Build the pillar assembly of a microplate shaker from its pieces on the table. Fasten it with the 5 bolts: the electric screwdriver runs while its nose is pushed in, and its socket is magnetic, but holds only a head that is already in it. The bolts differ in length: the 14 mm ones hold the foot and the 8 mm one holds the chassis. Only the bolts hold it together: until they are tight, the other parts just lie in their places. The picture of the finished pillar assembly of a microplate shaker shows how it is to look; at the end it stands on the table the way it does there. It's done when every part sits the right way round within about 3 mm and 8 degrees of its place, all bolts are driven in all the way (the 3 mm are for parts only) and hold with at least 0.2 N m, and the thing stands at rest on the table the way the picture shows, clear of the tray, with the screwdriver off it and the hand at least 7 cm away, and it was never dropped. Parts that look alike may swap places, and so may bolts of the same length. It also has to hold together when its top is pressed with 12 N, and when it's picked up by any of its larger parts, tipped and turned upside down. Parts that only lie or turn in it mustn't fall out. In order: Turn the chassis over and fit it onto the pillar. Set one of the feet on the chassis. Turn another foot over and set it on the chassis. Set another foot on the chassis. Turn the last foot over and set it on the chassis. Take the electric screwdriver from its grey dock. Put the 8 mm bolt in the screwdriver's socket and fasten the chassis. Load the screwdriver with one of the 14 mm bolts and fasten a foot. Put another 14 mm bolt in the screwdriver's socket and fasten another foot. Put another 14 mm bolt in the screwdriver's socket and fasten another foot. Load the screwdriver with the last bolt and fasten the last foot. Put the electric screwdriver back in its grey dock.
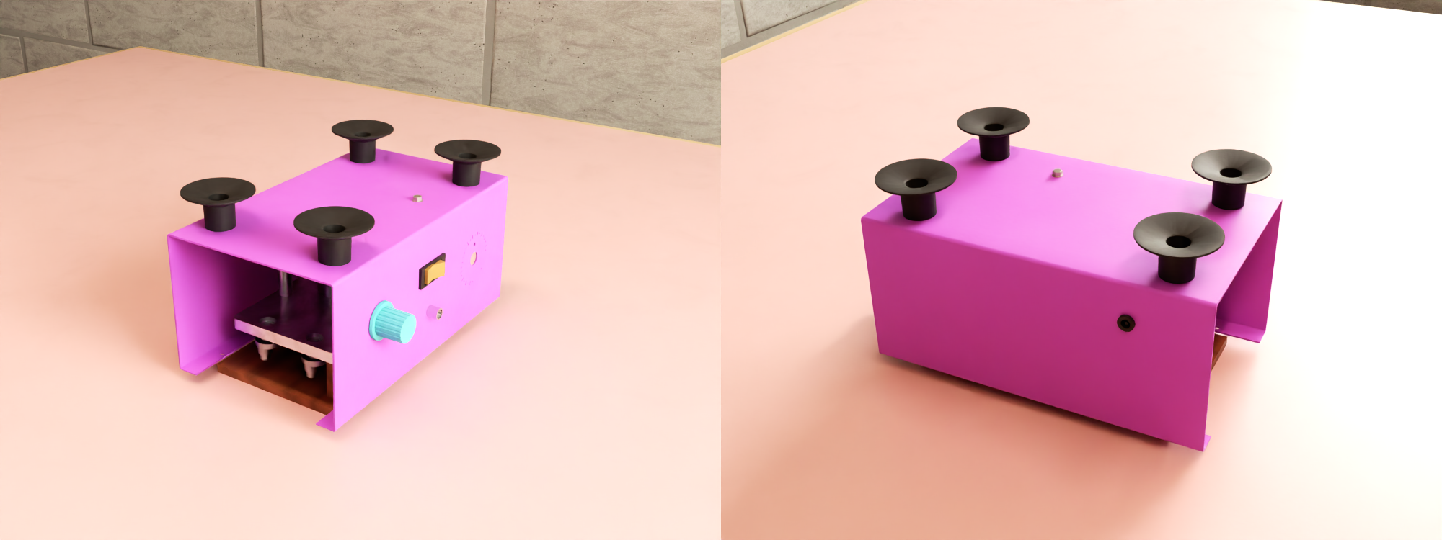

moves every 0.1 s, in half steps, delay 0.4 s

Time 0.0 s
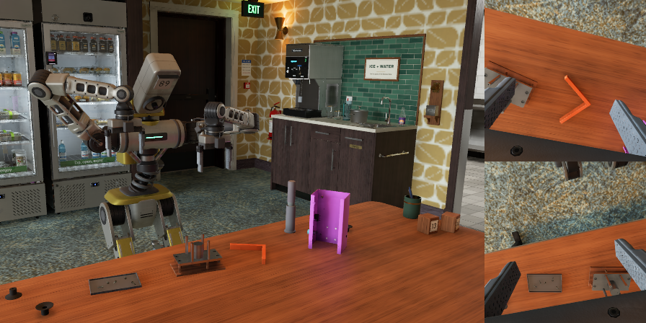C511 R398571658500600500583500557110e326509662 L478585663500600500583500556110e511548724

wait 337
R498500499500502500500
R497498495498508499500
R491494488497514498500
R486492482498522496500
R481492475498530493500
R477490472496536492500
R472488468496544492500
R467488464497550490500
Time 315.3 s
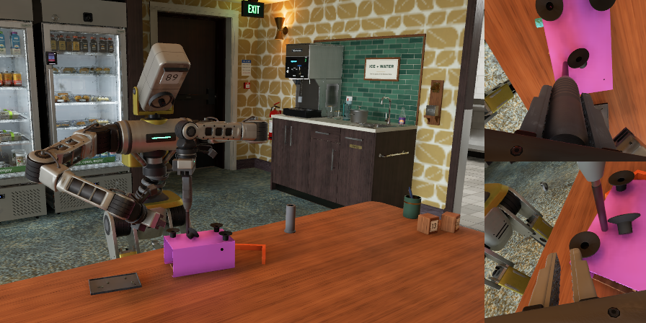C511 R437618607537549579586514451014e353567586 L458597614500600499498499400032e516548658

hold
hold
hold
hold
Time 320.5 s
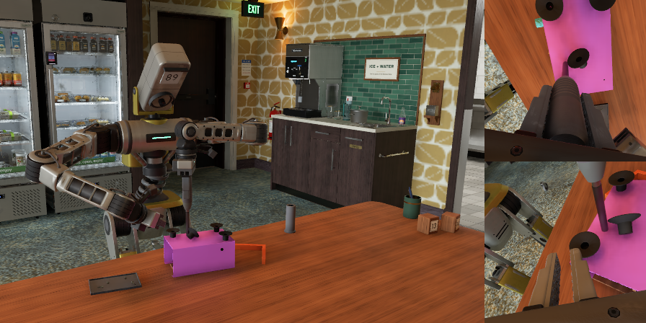C511 R437618607537549579586514451014e353567586 L458597614500600499498499400032e515549657

hold
L496514502
L496512502
hold
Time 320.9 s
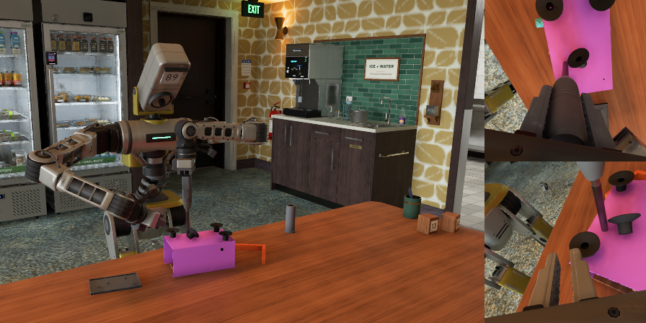C511 R437618607537549579586514451014e353567586 L458597614501600499498499400032e515549657

hold
hold
hold
hold
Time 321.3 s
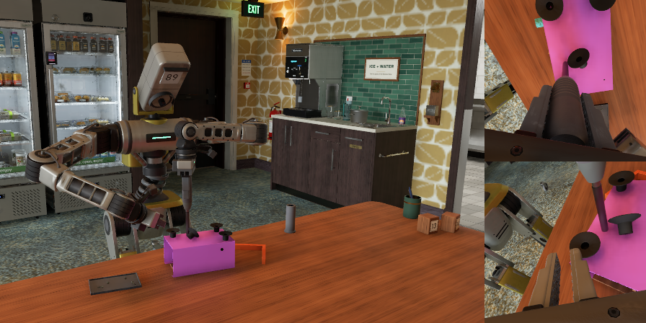C511 R437617607537549579586514451014e353567586 L458597614501600499498499400032e515549657

L499512502
L499514502
hold
hold
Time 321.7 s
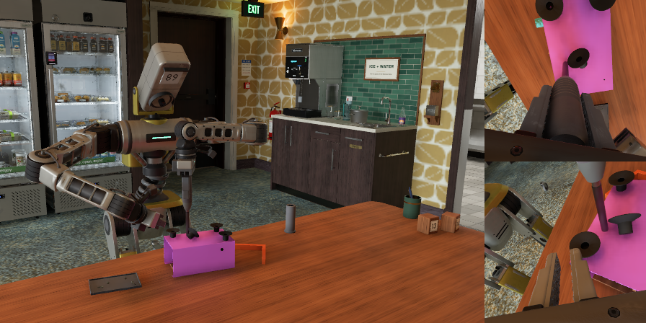C511 R437618607537549579586514451014e353567586 L458597614501600499498499400032e515549657

hold
hold
hold
hold
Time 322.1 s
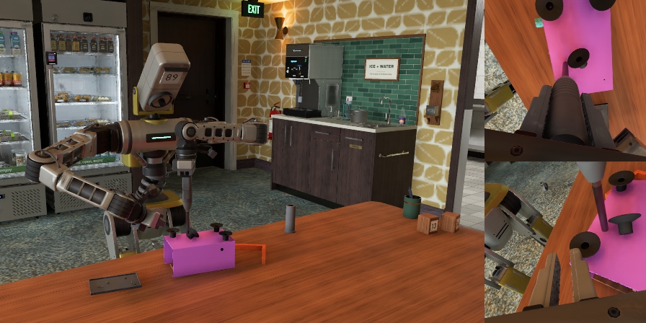C511 R437617607537549579586514451014e353567586 L458597614500600499498499400032e515549657

hold
hold
hold
hold
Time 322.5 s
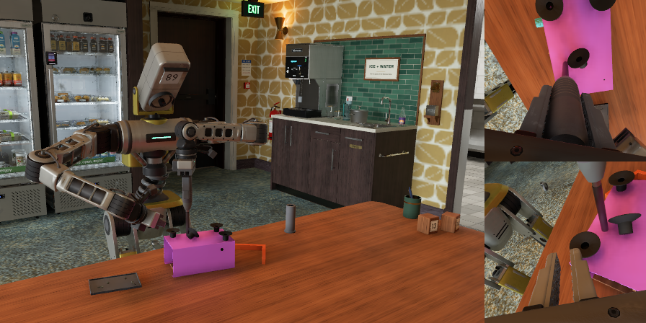C511 R437618607537549579586514451014e353567586 L458597614500600499498499400032e515549657

L498512503
hold
hold
L497514500
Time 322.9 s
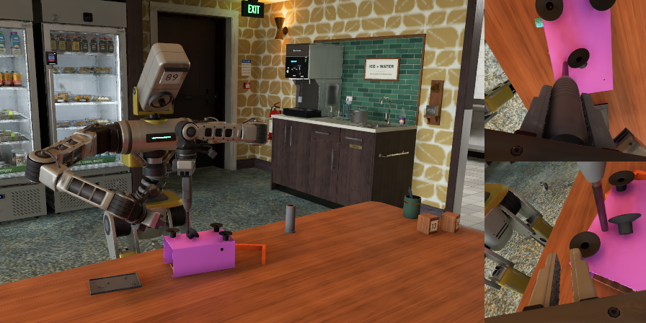C511 R437618607537549579586514451014e353567586 L458597614500600499498499400032e515549657

hold
hold
hold
hold
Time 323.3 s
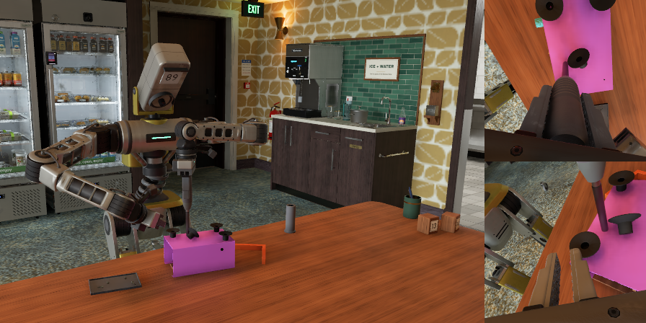C511 R437618607537549579586514451014e353567586 L458597614500600499498499400032e516549657

hold
hold
hold
hold
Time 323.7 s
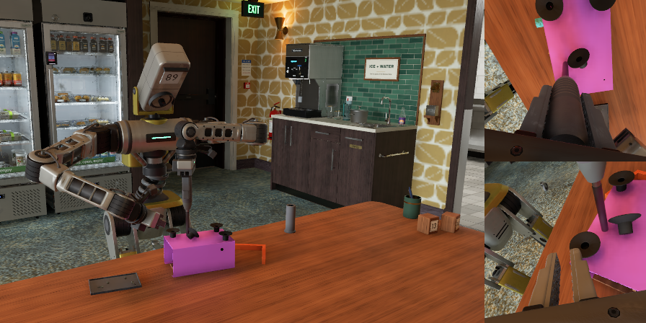C511 R437618607537549579586514451014e353567586 L458597614500600499498499400032e515549657

hold
L498512503
hold
hold
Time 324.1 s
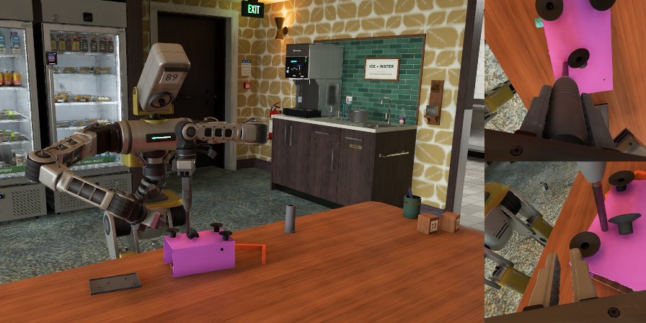C511 R437618607537549579586514451014e353567586 L458597614500600499498499400032e515549657

L499514502
hold
hold
hold
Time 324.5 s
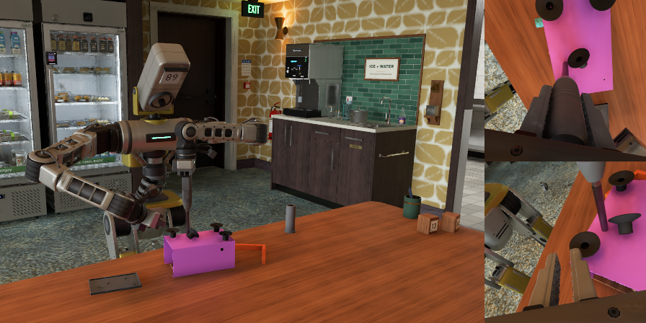C511 R437618607537549579586514451014e353567586 L458597614500600499498499400032e515549657

hold
hold
hold
hold
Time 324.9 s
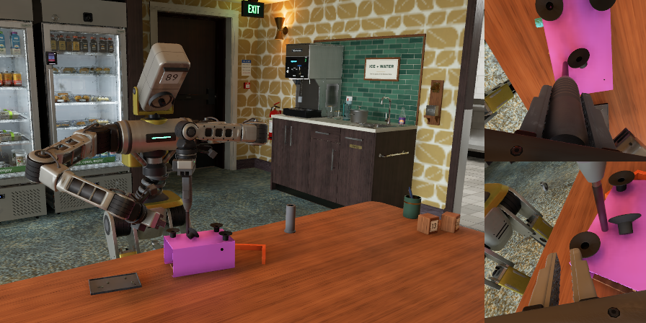C511 R437618607537549579586514451014e353567586 L458597614500600499498499400032e516549657

hold
hold
L496510502
L498504503
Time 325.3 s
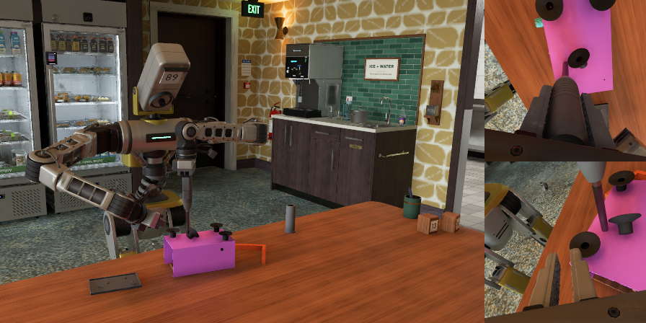C511 R437618607537549579586514451014e353567586 L458597614500600499498499400032e516549657

L498502503
hold
L499508502
L499514502
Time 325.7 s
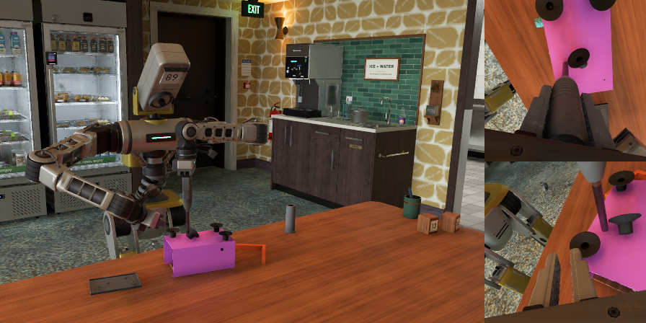C511 R437618607537549579586514451014e353567586 L458597614500600499498499400032e515549657

L499516502
hold
hold
hold
